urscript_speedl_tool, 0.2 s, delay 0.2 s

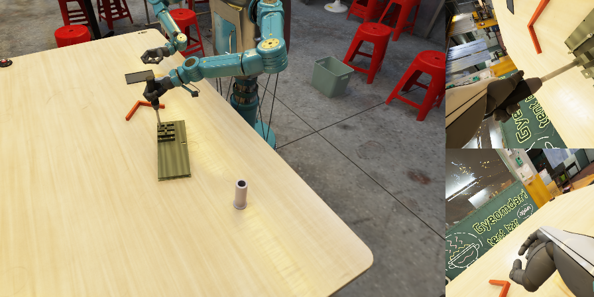R -347 706 1274, -16 20 -97, -98 4 17, 3, tips 18 34 107, 18 61 108, 6 43 74. L -282 642 866, -54 43 -72, 79 -5 -62, 0, tips 67 -96 78, 21 -31 72, 5 -29 60. Base. Camera 833, 0 71 71, 100 -1 0

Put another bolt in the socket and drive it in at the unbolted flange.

speedl(in_tool([0.000, 0.000, 0.000, 0.00, 0.00, 0.00]), a=5) # right
rq_move(246) # right
set_thumb([0.000, 0.000, 0.000]) # right
set_index([0.000, 0.000, 0.000]) # right
set_middle([0.000, 0.000, 0.000]) # right
speedl(in_tool([0.010, 0.000, 0.007, 0.00, 0.00, 0.00]), a=5) # left
rq_move(255) # left
set_thumb([0.000, 0.000, 0.000]) # left
set_index([0.000, 0.000, 0.000]) # left
set_middle([0.000, 0.000, 0.000]) # left
set_base([0.000, 0.000, 0.00])
